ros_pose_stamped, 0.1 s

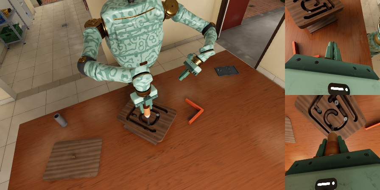R 585 -150 233, 0 0 -100, -11 99 0, 34. L 414 146 160, -2 -75 -66, -99 12 -10, 2. Base. Camera 1014 -264 840, -64 16 -75, 37 92 -11
right_pose: {position: {x: 0.5846, y: -0.1500, z: 0.2330}, orientation: {x: -0.054, y: 0.999, z: -0.001, w: 0.000}}
right_gripper: {position: 0.0340}
left_pose: {position: {x: 0.4137, y: 0.1455, z: 0.1599}, orientation: {x: 0.590, y: -0.695, z: 0.305, w: 0.274}}
left_gripper: {position: 0.0023}
base: {forward: 0.0000, left: 0.0000, turn_left: 0.000}

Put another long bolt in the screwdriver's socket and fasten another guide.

right_pose: {position: {x: 0.5850, y: -0.1499, z: 0.2288}, orientation: {x: -0.054, y: 0.999, z: 0.000, w: 0.002}}
right_gripper: {position: 0.0244}
left_pose: {position: {x: 0.4175, y: 0.0900, z: 0.1603}, orientation: {x: 0.601, y: -0.648, z: 0.340, w: 0.322}}
left_gripper: {position: 0.0044}
